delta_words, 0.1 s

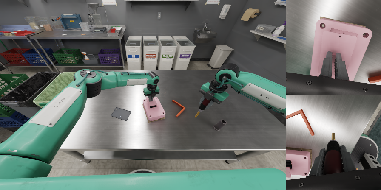R 354 440 351, -1 100 -1, 53 0 -85, 30. L 63 587 521, 0 100 0, 96 0 28, 7. Base. Camera 709, 0 72 70, 100 0 0

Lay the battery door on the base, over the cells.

R right 2 tipaway 0 close 20 L right 1 tipaway 0 close 6 B500510500
